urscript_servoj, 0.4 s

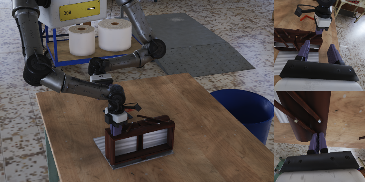R joints 54 20 -89 77 59 -72 152, 499 -72 181, 0 0 -100, 100 1 0, 6. L joints 28 22 -96 115 -43 -81 -94, 341 -25 274, 90 -26 -36, -27 -96 0, 54. Torso joints 583. Base. Camera 1778 -906 1174, -71 52 -46, 58 81 2
servoj([0.9470, 0.3415, -1.5620, 1.3462, 1.0267, -1.2626, 2.6488]) # right
rq_move(239) # right
servoj([0.4948, 0.3814, -1.6746, 2.0084, -0.7440, -1.4105, -1.6335]) # left
rq_move(108) # left
set_torso([0.583])
set_base([0.000, 0.000, 0.0000])

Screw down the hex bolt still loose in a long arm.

servoj([1.0425, 0.3362, -1.7168, 1.3531, 1.1190, -1.1774, 1.8364]) # right
rq_move(198) # right
servoj([0.4960, 0.3815, -1.6738, 2.0106, -0.7430, -1.4114, -1.6351]) # left
set_torso([0.582])
set_base([0.000, 0.000, -0.0004])
